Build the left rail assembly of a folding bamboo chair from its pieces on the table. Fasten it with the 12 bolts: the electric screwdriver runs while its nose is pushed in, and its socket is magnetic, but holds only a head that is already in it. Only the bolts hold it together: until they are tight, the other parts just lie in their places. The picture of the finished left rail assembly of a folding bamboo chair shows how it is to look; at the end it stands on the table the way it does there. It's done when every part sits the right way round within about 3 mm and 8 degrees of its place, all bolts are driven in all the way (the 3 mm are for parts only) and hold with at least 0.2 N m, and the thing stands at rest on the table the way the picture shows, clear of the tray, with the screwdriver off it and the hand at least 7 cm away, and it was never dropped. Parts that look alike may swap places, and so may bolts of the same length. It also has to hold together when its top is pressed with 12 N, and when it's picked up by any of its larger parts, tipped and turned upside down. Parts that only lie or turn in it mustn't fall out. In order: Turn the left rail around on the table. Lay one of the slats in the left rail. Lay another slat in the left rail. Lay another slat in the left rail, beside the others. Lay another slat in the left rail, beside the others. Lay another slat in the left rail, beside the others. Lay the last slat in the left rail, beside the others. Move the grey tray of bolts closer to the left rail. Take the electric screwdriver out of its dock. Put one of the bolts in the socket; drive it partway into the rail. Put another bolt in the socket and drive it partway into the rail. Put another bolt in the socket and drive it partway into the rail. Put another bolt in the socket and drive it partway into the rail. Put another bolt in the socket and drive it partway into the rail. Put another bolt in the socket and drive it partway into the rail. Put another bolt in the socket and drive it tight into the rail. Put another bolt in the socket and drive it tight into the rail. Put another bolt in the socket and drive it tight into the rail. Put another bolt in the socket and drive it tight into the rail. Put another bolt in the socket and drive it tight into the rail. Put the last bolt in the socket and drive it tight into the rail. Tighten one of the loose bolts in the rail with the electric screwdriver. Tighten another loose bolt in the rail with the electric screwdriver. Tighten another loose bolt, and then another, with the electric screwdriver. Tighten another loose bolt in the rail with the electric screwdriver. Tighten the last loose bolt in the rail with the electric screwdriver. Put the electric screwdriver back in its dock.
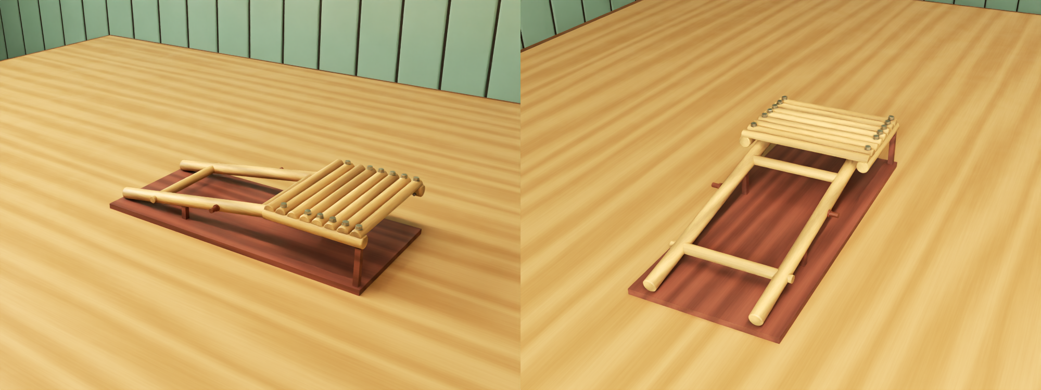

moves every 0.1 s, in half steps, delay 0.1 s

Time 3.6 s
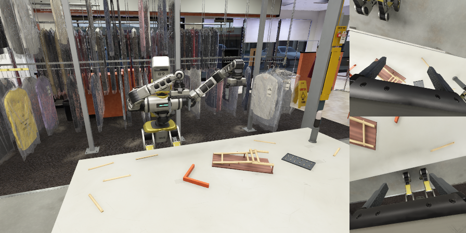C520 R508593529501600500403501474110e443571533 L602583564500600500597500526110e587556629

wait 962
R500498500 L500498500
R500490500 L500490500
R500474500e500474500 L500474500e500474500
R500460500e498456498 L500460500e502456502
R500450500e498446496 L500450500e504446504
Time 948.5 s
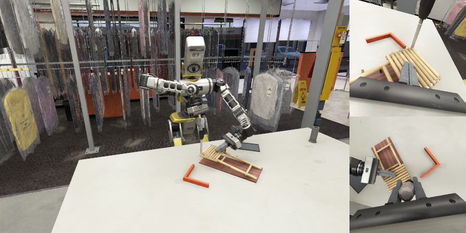C520 R539605484525592470422500437028e460549531 L558641489414546478476501597000e618616572

hold
R500508500
hold
hold
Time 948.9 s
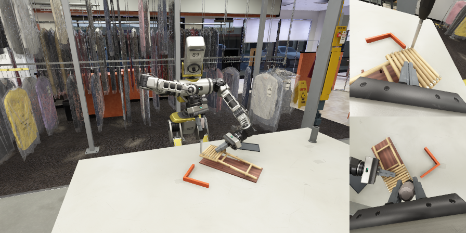C520 R538605484525592469422500437028e460549531 L558641489414546478476501597000e618616572

hold
hold
R500508500
hold
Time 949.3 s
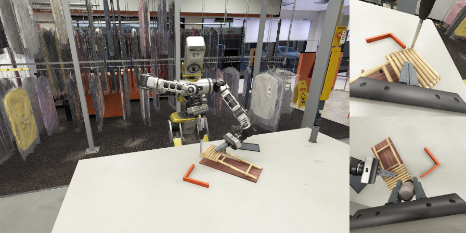C520 R538605484525592469422500437028e460549531 L558641489414546478476501597000e618616572

hold
hold
hold
R500510500
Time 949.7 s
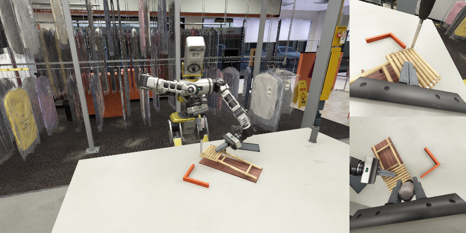C520 R538605484525592469422500437028e460549531 L558641489414546478476501597000e618616572

hold
hold
hold
R500508498
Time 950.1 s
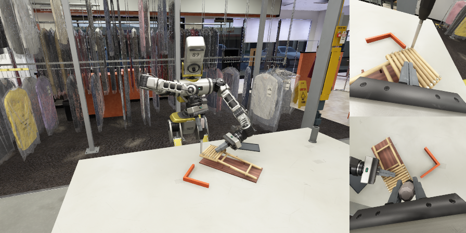C520 R538605484525592469422500437028e460549531 L558641489414546478476501597000e618616572

hold
hold
R500510500
hold
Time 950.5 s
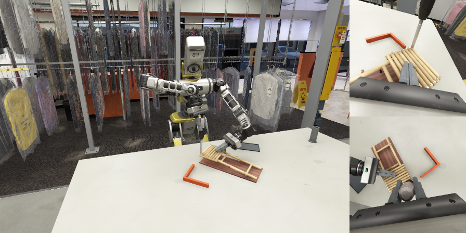C520 R538606484525592469422500437028e460549531 L558641489414546478476501597000e618616572

hold
hold
hold
R500508498
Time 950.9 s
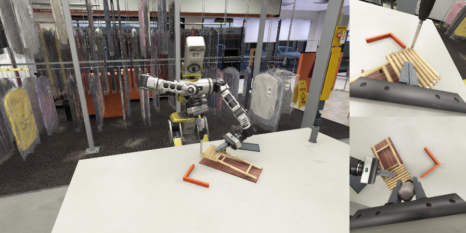C520 R538606484525592469422500437028e460549531 L558641489414546478476501597000e618616572

R500510498
hold
hold
R500510498
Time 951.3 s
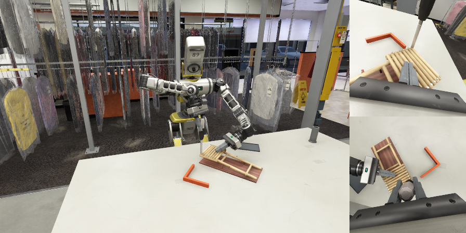C520 R538606484525592470422500437028e460549531 L558641489414546478476501597000e618616572

hold
hold
hold
hold
